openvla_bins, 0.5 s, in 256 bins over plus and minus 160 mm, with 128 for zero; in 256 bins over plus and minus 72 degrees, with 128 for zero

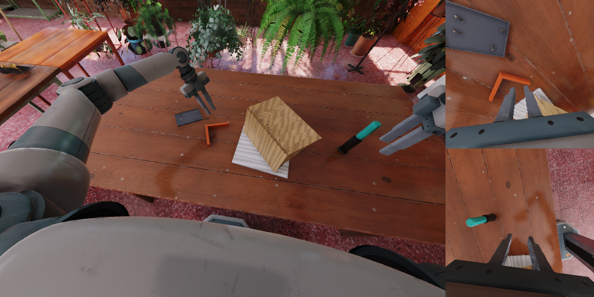R 513 -12 463, 0 53 85, -50 74 -46, 44. L -61 -197 754, 44 61 65, 70 -70 18, 24. Base. Camera 645, 0 -53 -85

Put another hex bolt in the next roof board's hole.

128 128 128 128 128 128 87 76 103 183 105 113 80 48 128 128 128
